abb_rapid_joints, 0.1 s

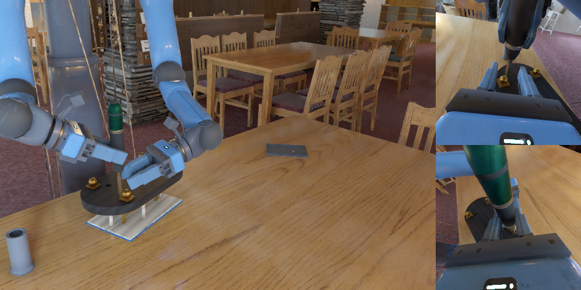R joints 12 12 93 63 -101 102, 526 -108 218, 11 87 -48, 99 -14 -2, 30. L joints -11 19 63 74 -79 86, 525 -85 153, -3 -96 -29, -100 3 1, 44. Torso joints 724. Base. Camera 1291 -403 573, -74 55 -38, 58 81 3
T_ROB_R: MoveAbsJ [11.6,12.2,92.5,62.8,-100.5,102.5], vmax, fine, tool0;
T_ROB_R: g_MoveTo 29.6;
T_ROB_L: MoveAbsJ [-11.0,18.8,63.4,73.8,-79.4,85.8], vmax, fine, tool0;
T_ROB_L: g_MoveTo 44.5;
Set_torso [724.4];
Set_base [0.0,0.0,0.0];

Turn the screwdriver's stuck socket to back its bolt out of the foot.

T_ROB_R: MoveAbsJ [11.2,11.8,93.1,62.2,-100.1,101.5], vmax, fine, tool0;
T_ROB_R: g_MoveTo 0.0;
T_ROB_L: MoveAbsJ [-9.3,18.5,64.5,73.5,-81.3,86.1], vmax, fine, tool0;
T_ROB_L: g_MoveTo 49.8;
Set_base [0.1,-0.1,0.0];
